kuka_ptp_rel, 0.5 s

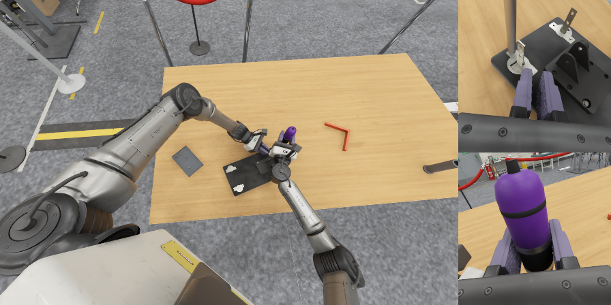R joints 35 18 -67 89 -55 -44 -86, 602 -4 928, 96 28 2, 28 -96 1, 36. L joints 75 18 -138 65 -137 -37 34, 554 45 795, 10 -89 -45, -99 -11 0, 11. Torso joints 394. Base. Head 34 68. Camera 207 31 1517, 30 20 -93, 56 -83 0

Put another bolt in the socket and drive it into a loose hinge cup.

R: PTP_REL {A1 -0.05, A2 -0.05, A3 -0.01, A4 -0.13, A5 -0.16, A6 0.04, A7 0.15}
R: GRIP(0.4)
L: PTP_REL {A1 0.00, A2 0.05, A3 0.00, A4 0.07, A5 0.00, A6 0.02, A7 -0.03}
